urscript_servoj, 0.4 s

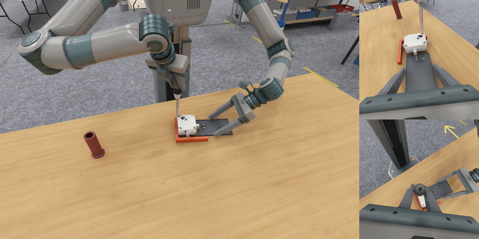R joints 60 43 -65 119 -80 90 117, 425 -126 200, -35 35 -87, 70 71 0, 32. L joints 36 31 -57 94 87 -67 116, 502 14 18, -19 -71 -68, -97 25 0, 96. Torso joints 755. Base. Camera 995 -310 589, -69 23 -69, 31 95 0
servoj([1.0544, 0.7556, -1.1303, 2.0819, -1.3968, 1.5766, 2.0405]) # right
rq_move(190) # right
servoj([0.6223, 0.5412, -0.9872, 1.6475, 1.5165, -1.1671, 2.0219]) # left
rq_move(64) # left
set_torso([0.755])
set_base([0.000, 0.000, 0.0000])

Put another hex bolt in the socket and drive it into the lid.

servoj([1.0544, 0.7567, -1.1294, 2.0811, -1.3955, 1.5768, 2.0384]) # right
rq_move(210) # right
servoj([0.6277, 0.5843, -0.9660, 1.6307, 1.5504, -1.1930, 1.9720]) # left
rq_move(34) # left
set_base([0.000, 0.001, 0.0028])
